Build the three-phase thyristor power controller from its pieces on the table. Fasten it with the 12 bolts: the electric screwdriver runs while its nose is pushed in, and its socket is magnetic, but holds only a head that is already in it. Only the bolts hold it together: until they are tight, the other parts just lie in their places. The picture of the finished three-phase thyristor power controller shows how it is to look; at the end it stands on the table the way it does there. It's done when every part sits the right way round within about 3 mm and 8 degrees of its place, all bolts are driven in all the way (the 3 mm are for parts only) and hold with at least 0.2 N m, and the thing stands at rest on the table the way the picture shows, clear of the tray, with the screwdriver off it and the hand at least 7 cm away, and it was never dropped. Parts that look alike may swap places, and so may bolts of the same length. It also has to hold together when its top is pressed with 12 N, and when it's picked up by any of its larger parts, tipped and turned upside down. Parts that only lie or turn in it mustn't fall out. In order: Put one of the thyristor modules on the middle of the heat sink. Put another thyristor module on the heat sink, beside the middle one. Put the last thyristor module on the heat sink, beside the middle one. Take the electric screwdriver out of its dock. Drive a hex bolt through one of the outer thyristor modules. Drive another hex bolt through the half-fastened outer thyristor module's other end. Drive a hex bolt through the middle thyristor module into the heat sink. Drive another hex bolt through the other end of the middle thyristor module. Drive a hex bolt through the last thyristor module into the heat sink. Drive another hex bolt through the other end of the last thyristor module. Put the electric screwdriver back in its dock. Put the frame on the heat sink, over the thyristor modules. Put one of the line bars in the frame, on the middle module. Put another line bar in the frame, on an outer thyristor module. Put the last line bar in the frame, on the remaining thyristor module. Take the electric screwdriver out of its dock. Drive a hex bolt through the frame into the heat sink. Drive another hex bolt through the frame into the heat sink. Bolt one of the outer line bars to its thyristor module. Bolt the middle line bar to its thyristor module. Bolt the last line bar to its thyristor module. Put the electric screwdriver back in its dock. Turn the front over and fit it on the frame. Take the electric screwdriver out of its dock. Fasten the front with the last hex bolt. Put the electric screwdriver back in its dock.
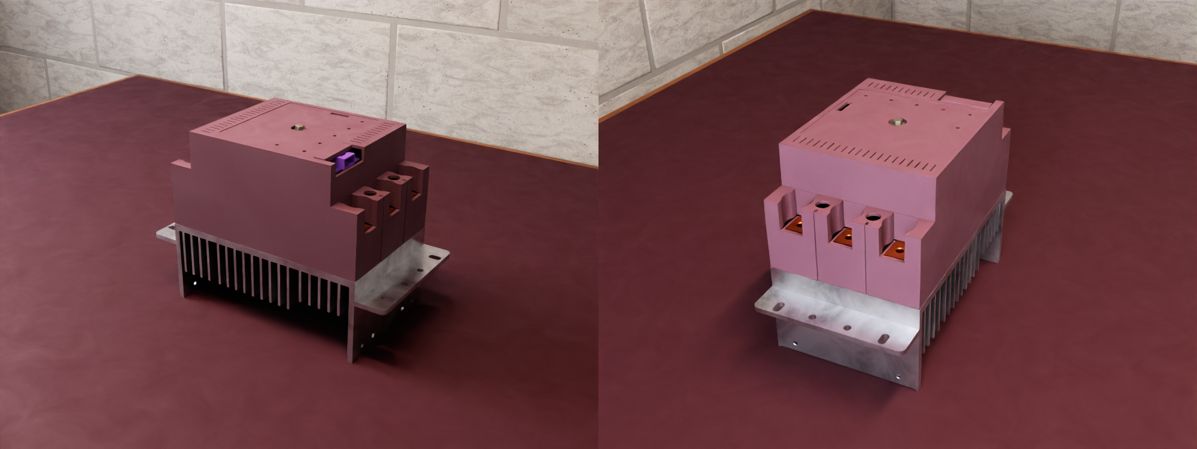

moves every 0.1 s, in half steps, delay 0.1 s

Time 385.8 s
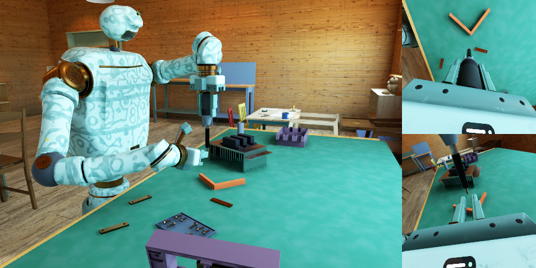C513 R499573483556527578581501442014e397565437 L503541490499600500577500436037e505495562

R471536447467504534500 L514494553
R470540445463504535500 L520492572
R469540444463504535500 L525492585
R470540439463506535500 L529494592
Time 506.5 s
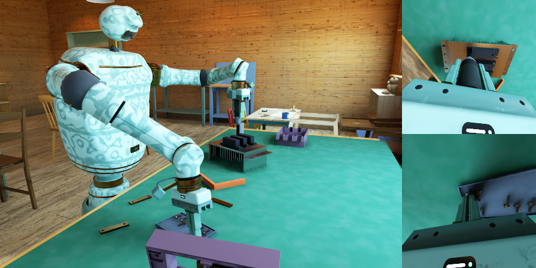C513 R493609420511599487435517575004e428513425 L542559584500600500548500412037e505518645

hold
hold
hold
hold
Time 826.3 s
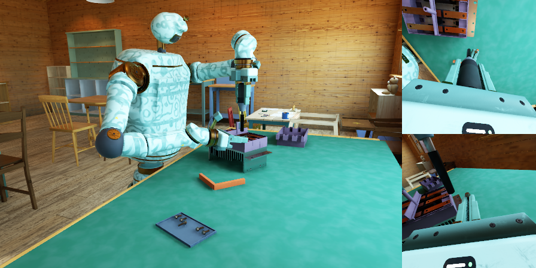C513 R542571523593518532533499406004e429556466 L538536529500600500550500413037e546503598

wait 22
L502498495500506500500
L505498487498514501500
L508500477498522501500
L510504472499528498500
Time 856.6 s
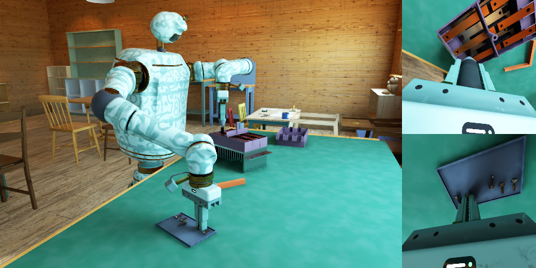C513 R496609432500600501437500577004e433526454 L523560579498600500491500400036e558500643

hold
hold
hold
hold
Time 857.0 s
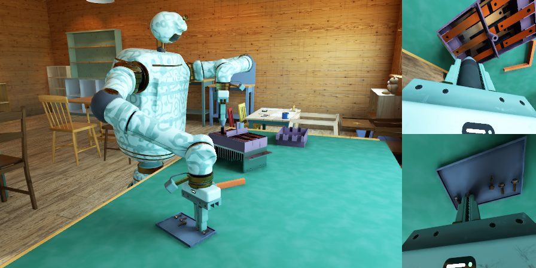C513 R496609432500600501437500577004e433526454 L523560579498600500492500400036e558499643

hold
hold
hold
hold
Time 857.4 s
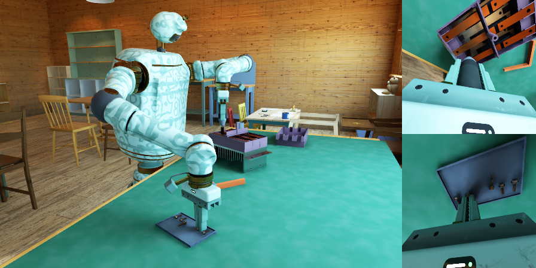C513 R496609432501600501437500577004e433526454 L523560579498600500492500400036e558499643

hold
hold
hold
hold
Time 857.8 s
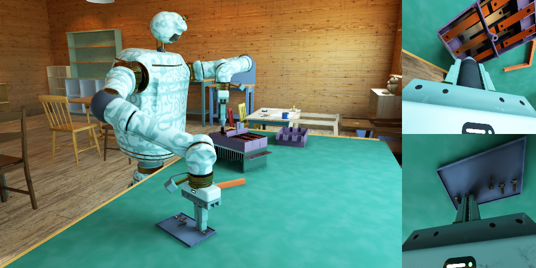C513 R496609432501600501437500577004e433526454 L523560579498600500492500400036e558499643

hold
hold
hold
hold
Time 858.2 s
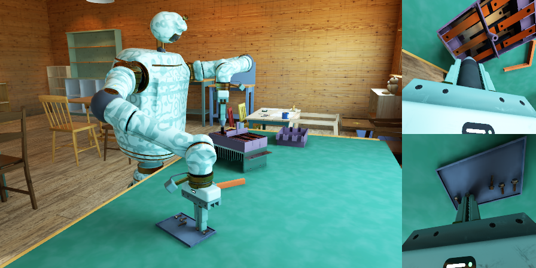C513 R496609432501600501437500577004e433526454 L523560579498600500492500400036e558499643

hold
hold
hold
hold
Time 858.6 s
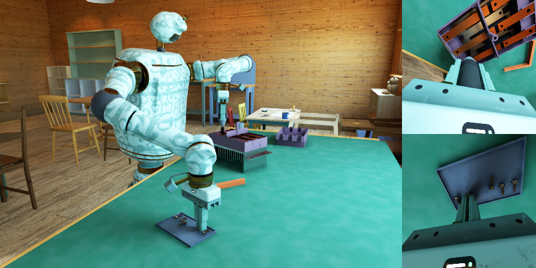C513 R496609432501600501437500577004e433526454 L523560579498600500492500400036e558499643

hold
hold
hold
hold
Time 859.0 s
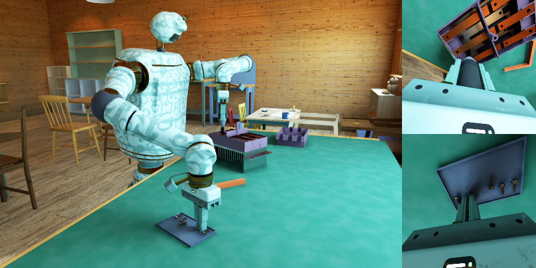C513 R496609432501600501437500577004e433526454 L523560579498600500492500400036e558499643

hold
hold
hold
hold
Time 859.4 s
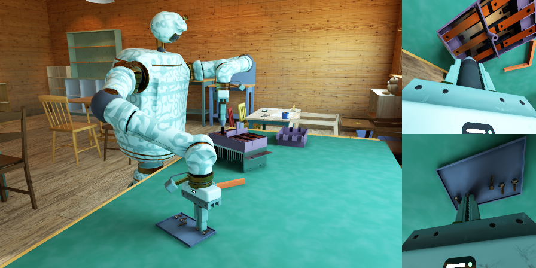C513 R496609432501600501437500577004e433526454 L523560579498600500492500400036e558499643

hold
hold
hold
hold
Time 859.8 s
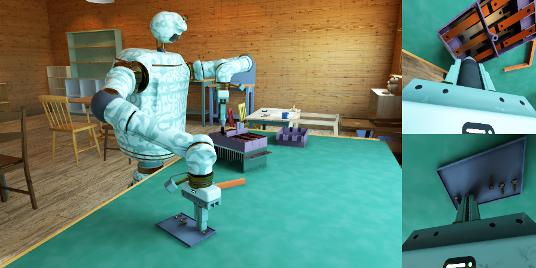C513 R496609432501600501437500577004e433526454 L523560579498600500492500400036e558499643

hold
hold
hold
hold
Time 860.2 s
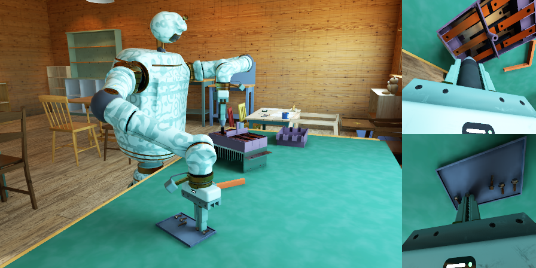C513 R496609432501600501437500577004e433526454 L523560579498600500492500400036e558499643

hold
hold
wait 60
L502508499
R501492502502498499500 L502504499
